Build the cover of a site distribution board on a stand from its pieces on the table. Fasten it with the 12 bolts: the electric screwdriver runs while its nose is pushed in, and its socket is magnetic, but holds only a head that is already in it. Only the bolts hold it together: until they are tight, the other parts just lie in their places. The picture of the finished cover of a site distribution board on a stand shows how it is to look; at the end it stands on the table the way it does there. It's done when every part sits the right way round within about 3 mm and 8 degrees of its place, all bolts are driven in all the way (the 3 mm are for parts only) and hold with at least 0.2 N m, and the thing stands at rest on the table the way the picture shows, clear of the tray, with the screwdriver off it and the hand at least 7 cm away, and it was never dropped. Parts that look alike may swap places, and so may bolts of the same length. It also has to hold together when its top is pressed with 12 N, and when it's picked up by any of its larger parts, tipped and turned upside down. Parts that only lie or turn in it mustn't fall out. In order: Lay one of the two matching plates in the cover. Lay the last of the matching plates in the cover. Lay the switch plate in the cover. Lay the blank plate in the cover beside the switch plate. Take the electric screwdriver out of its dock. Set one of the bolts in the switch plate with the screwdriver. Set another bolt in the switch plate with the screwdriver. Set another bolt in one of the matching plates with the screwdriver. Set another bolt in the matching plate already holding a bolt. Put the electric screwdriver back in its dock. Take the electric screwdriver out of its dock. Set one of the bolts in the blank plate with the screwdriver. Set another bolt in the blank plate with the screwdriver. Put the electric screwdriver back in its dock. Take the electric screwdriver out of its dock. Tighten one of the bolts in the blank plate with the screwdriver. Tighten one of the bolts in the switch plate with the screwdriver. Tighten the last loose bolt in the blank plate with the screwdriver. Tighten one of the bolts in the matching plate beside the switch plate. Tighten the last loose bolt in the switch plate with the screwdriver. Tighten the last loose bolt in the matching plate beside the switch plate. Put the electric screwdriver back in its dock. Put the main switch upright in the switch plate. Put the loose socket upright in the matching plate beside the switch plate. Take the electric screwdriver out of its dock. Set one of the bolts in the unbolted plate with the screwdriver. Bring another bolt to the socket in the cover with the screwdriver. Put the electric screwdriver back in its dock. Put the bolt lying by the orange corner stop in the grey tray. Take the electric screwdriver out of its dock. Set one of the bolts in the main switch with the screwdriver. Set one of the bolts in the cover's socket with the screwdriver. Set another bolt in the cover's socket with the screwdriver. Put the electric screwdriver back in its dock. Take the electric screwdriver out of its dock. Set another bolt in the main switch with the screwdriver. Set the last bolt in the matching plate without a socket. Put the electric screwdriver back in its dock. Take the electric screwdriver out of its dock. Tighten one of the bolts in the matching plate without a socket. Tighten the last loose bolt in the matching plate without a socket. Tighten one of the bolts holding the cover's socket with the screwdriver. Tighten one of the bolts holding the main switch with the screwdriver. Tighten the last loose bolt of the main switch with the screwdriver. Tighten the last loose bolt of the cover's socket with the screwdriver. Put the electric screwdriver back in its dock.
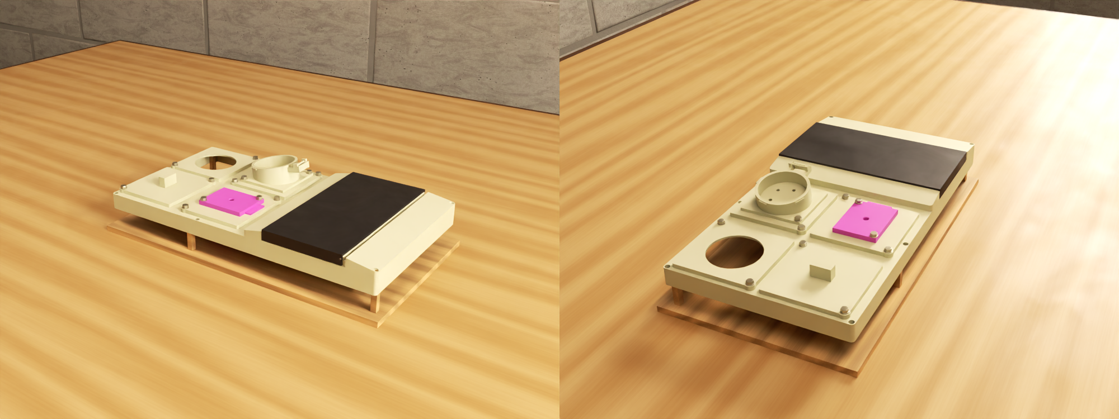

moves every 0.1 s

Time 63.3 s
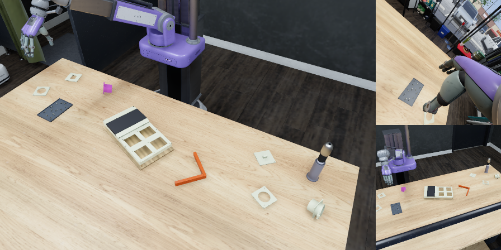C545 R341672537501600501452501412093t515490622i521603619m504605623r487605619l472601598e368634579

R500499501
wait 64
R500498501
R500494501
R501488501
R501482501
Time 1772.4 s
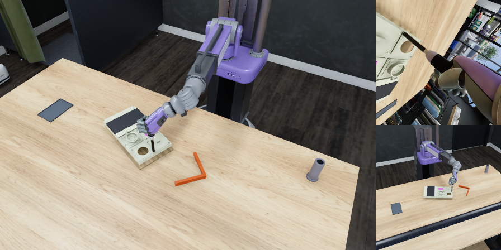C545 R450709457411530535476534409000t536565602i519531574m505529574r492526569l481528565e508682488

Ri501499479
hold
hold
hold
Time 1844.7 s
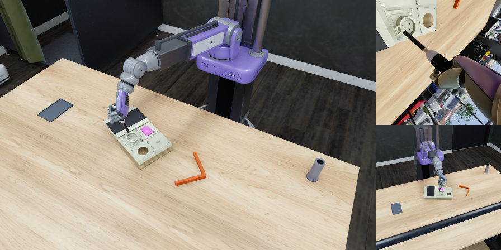C545 R419702458415544471549548428000t536565602i519531574m505529574r492526570l482529565e465668510

R494499491496483497500
R494501491496483497500t498503498
R494503493497485497500
R496507495498489497500
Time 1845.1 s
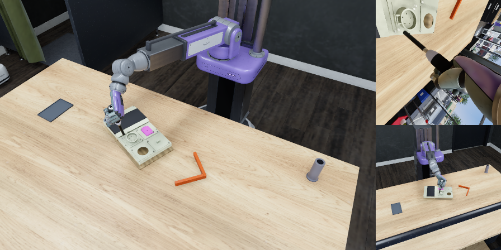C545 R417704453425544451566543438000t536565602i519532574m505529574r492526570l482529565e454670512

R498509498498493498500
R499509499499496499500
R500507501
hold
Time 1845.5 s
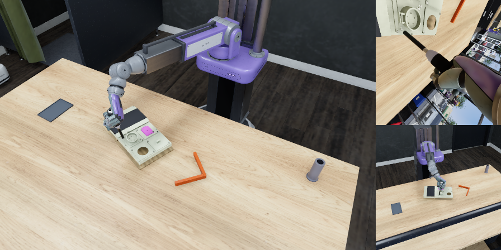C545 R417708453428544447569541441000t536565602i519532574m505529574r492526570l482529565e451674512

R501500502
Ri501500483
R500499501501500499500
R500498501
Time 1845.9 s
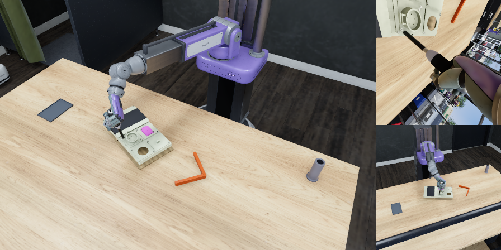C545 R417708453428545447569541441000t536565602i519531574m505529574r492526570l482529565e451674512

hold
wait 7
R501499500
R500500500500500500500
R500501501
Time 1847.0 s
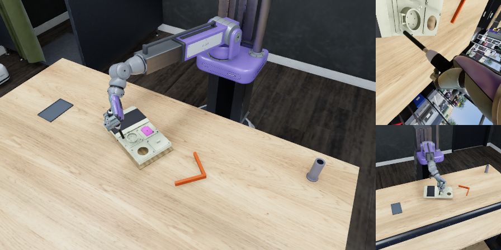C545 R417708452428545447569541441000t536565602i519531574m505529574r492526570l482529565e451674512

hold
R501500501t498502499
hold
R500500501l503501497
